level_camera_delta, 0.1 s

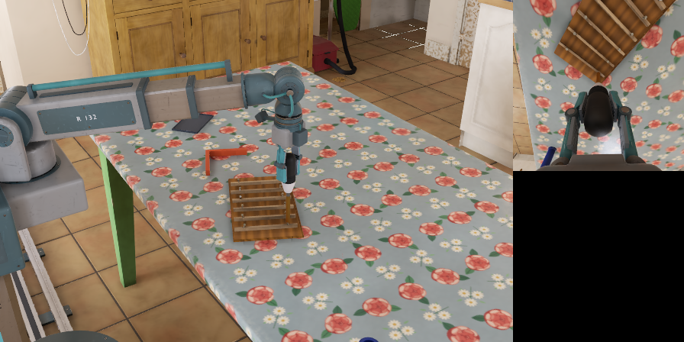R 65 739 1284, 0 100 1, 70 -1 72, 36. Base. Camera 914, -1 50 87, 100 2 0

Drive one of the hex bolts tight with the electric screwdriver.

R500501500500500500484
